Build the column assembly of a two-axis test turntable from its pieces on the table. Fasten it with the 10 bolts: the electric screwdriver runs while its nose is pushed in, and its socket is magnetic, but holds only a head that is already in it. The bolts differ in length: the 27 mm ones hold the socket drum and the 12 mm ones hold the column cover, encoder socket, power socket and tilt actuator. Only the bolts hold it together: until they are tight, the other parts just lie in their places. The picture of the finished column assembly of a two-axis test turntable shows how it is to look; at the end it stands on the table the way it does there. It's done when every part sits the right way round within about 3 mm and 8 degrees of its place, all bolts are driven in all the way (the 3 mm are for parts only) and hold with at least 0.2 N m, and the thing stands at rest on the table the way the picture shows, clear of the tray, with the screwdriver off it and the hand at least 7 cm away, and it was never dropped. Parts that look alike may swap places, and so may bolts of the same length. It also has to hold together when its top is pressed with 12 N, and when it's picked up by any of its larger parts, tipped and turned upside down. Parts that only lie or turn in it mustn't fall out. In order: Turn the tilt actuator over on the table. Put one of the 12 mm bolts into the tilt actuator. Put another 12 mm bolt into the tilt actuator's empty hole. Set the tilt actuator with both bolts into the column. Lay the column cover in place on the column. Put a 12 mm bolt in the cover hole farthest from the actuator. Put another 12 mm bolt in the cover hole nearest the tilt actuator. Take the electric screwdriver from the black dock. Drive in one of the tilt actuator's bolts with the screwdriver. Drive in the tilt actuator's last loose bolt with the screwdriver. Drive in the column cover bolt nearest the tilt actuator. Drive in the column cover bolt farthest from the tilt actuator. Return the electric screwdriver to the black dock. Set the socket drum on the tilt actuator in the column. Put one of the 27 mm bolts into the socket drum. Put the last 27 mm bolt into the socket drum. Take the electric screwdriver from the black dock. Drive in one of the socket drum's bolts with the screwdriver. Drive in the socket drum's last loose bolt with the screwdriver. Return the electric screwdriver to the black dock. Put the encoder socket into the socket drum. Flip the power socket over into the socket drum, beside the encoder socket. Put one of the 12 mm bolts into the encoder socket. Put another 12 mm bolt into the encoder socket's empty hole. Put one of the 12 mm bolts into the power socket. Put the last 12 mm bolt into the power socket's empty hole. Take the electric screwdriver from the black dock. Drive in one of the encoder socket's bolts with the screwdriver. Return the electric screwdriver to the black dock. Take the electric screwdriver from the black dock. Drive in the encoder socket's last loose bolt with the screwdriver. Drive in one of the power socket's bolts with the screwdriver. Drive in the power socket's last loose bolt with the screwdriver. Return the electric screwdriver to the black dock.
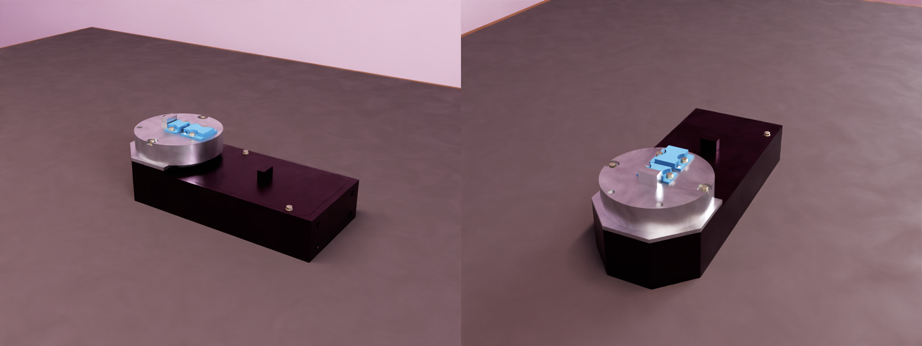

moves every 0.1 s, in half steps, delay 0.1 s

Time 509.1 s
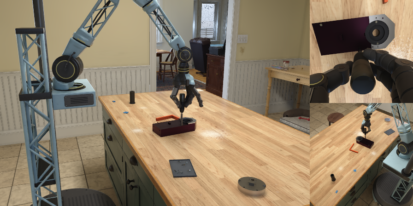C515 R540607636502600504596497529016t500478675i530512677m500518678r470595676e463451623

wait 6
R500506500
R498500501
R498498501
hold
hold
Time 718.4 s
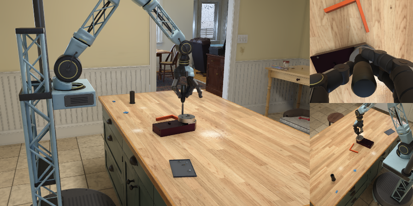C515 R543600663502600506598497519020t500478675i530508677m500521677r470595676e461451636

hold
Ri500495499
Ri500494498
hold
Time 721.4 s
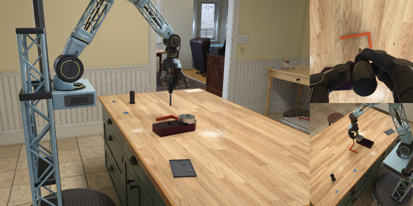C515 R525593692501600506592497539020t500478675i530509678m500521677r470595676e450446645

R443494587501482502500
R448496586500482500500
R449496585500482500500
R448494586503482501500
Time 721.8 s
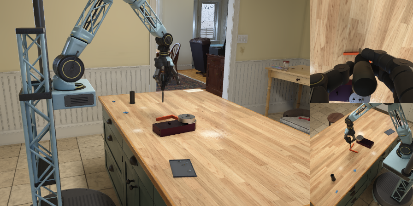C515 R514592710500600506586497551020t500478675i530509678m500521677r470595676e446446651

R445494586503482501500
R444496589500482500500
R442496590500482500500
R441496588500482500500
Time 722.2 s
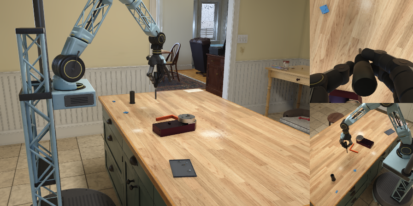C515 R502591728499600506578497562020t500478675i530509678m500521677r470595676e444448658

R441496583503482501500
R444496584503482501500
R445496583500482500500
R445496583500482500500
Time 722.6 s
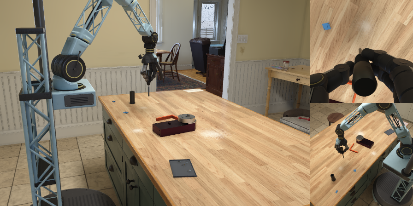C515 R490591747498600506569497572020t500478675i530509678m500521677r470595676e442450666

R444496584502482499500
R443494582502482499500
R443494582500482500500
R448496586501482502500
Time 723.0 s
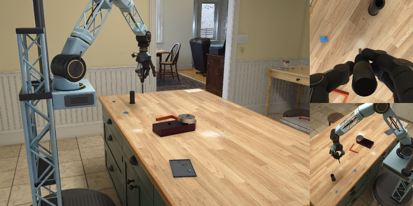C515 R478590764498600505559497580020t500478675i530509678m500521677r470595676e440454675

R450498587503482501500
R451498584502482499500
R450496578502484499500
R454496571502486499500
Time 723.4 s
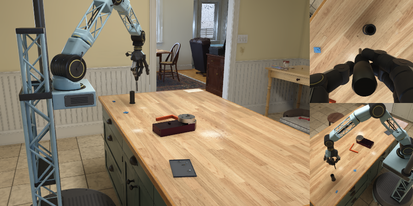C515 R467590783497600505548497588020t500478675i530509678m500521677r470595676e438460686

R465496554500488500500
R475496539500492500500
R486498523503496501500
R494498509503498501500i500493498
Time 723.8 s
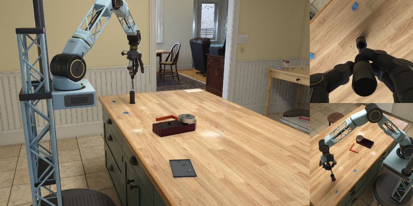C515 R460589795497600504540497591020t500478675i530509678m500521677r470595676e436465693

Ri500493497
hold
hold
hold
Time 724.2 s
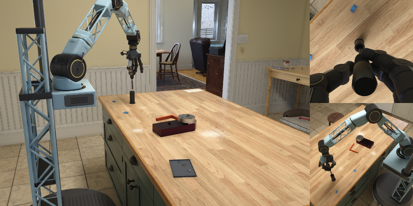C515 R459589796497600505539497592020t500478675i530509678m500521677r470595676e436465694

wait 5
Rm500479492
hold
hold
R500504500
R499512498501500502500
R501526497t500518493
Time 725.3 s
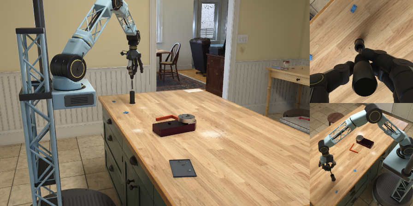C515 R459590796497600505540496592020t500478675i530509678m500521677r470595676e436465694

R501536497501500502500
R500546500502500503500
R497554499
R499558498
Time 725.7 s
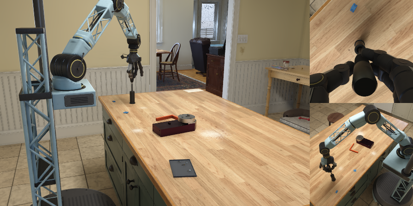C515 R459597796495600506540497592020t500478675i530509678m500521677r470595676e439468696

R497558499
R499550498
R501542497
R501530497
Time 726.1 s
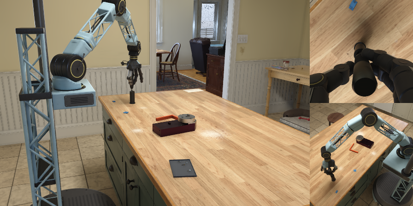C515 R458610796494600506540497592020t500478675i530509678m500521677r470595676e441473700

R499520498
R500508500
hold
hold
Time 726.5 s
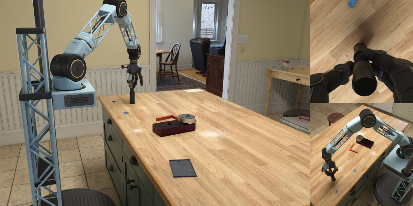C515 R458615796495600506540496592020t500478675i530509678m500521677r470595676e442476701

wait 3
R499500498i500492497
R499502498
R502502499
R500504500
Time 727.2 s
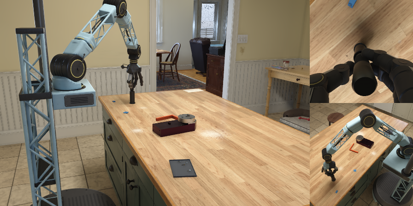C515 R458615796495600506540496592020t500478675i530509678m500521677r470595676e442476702

R500504500
R499504498
R500496500
R500496500
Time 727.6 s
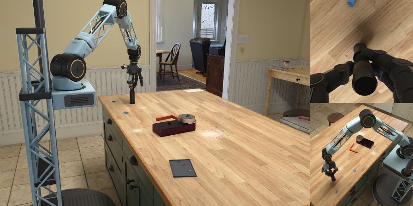C515 R459616796495600506540496592020t500478675i530509678m500521677r470595676e442476702

hold
R499498498
hold
hold
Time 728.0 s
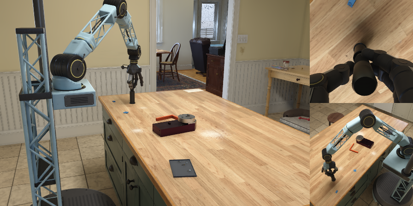C515 R459616796495600506540496592020t500478675i530509678m500521677r470595676e442476702

Ri500492496
R500500500t500516494i500493497m500481493
Rt500507497i500497498m500491497
Rt500499500i500501500m500500501
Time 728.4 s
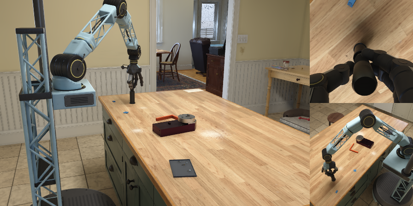C515 R459616796495600506540496592020t500478675i530509678m500521677r470595676e442476702

Rm500501500
Ri500501500
Rt500499500i500501500m500500499
Rt500499500i500502500m500501500
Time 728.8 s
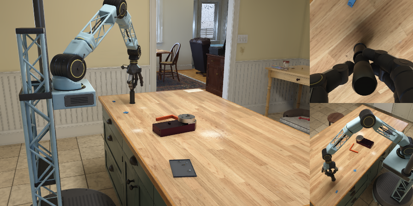C515 R458616796495600506540496592024t500476675i530511678m500524678r470595676e442476702

Rt500494500i500507500m500505500r500505498
Rt500489500i500515499m500511500r500517491
Rt500486500i500521499m500514500r500520489
Rt500488500i500520500m500512500r500519488
